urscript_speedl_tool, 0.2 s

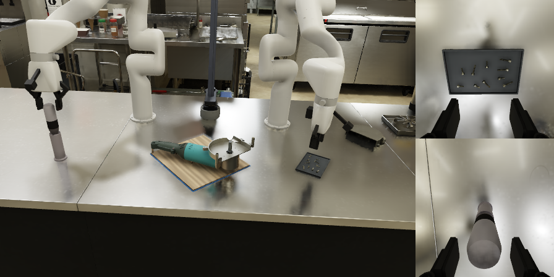R -555 450 1050, 0 98 -18, -100 1 6, 61. L 422 561 1031, 0 100 1, -54 1 -84, 60. Camera 674, 1 48 88, 100 -3 0

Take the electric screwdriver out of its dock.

speedl(in_tool([0.000, 0.003, 0.084, 0.00, 0.00, 0.00]), a=5) # right
rq_move(82) # right
speedl(in_tool([0.000, 0.000, 0.000, 0.00, 0.00, 0.00]), a=5) # left
rq_move(84) # left
